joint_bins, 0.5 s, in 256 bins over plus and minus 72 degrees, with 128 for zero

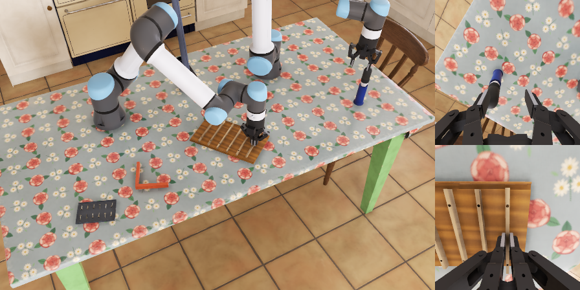R joints 38 36 88 124 90 90, 510 100 806, 0 0 -100, 79 62 1, 5. L joints -45 -4 109 103 90 -95, 467 640 1003, -2 -3 -100, -76 -65 4, 60. Camera 1603 -565 2151, -62 28 -73, 42 91 -1

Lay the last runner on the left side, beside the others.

128 128 128 128 128 128 0 121 132 124 131 128 117 179
